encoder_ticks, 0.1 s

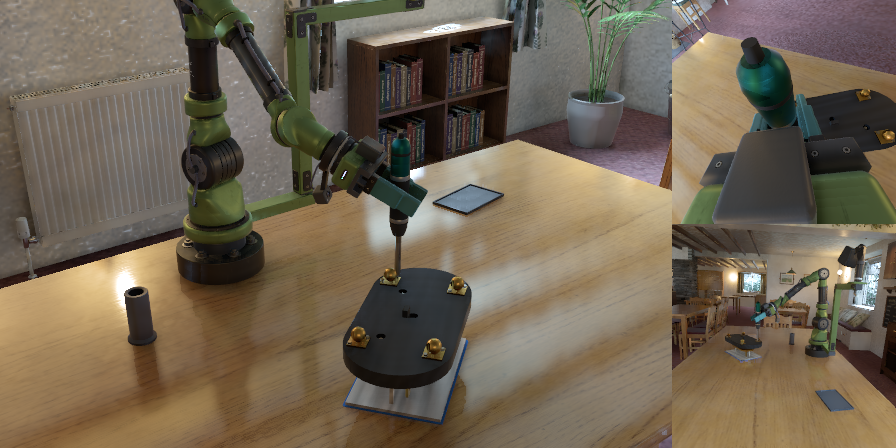R joints -18 -3 -15 134 100 34 -135, 420 129 244, 72 51 -46, 58 -82 0, 35. Camera 1268 -612 718, -74 52 -42, 58 81 -2
1841,2014,1882,3573,3180,2432,516,35

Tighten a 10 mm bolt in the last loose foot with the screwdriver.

1842,2006,1882,3572,3169,2430,527,0
